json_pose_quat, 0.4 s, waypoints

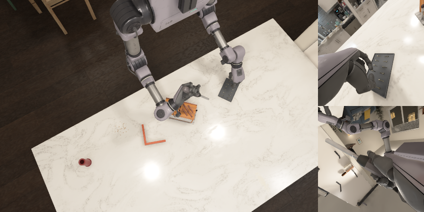R 369 -43 416, 54 68 49, -80 60 5, 0, tips 63 97 79, 21 37 79, 5 30 64, -10 30 63, -28 42 73. L 333 287 51, 1 -1 -100, -97 22 -1, 2, tips 15 -34 109, 22 -58 109, 5 -44 74, -11 -40 66, -27 -38 60. Base. Camera 572 -395 1358, -25 14 -96, 51 86 0
{"right": {"position": [0.369, -0.043, 0.416], "rotation": [0.766, -0.208, 0.461, 0.396], "gripper": 0.000, "thumb": [0.063, 0.097, 0.079], "index": [0.021, 0.037, 0.079], "middle": [0.005, 0.030, 0.064], "ring": [-0.010, 0.030, 0.063], "little": [-0.028, 0.042, 0.073]}, "left": {"position": [0.333, 0.287, 0.051], "rotation": [0.000, -0.623, 0.783, -0.004], "gripper": 0.002, "thumb": [0.015, -0.034, 0.109], "index": [0.022, -0.058, 0.109], "middle": [0.005, -0.044, 0.074], "ring": [-0.011, -0.040, 0.066], "little": [-0.027, -0.038, 0.060]}, "base": [0.000, 0.000, 0.000]}

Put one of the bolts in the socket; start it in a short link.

{"right": {"position": [0.371, -0.043, 0.417], "rotation": [0.764, -0.210, 0.464, 0.396], "thumb": [0.065, 0.095, 0.080], "index": [0.021, 0.036, 0.076], "middle": [0.005, 0.032, 0.061], "ring": [-0.010, 0.031, 0.060], "little": [-0.028, 0.042, 0.071]}, "left": {"position": [0.334, 0.287, 0.052], "rotation": [0.001, -0.625, 0.781, -0.003], "thumb": [0.016, -0.034, 0.109], "index": [0.022, -0.059, 0.109], "middle": [0.005, -0.044, 0.075], "little": [-0.027, -0.038, 0.059]}, "base": [0.001, 0.000, -0.001]}
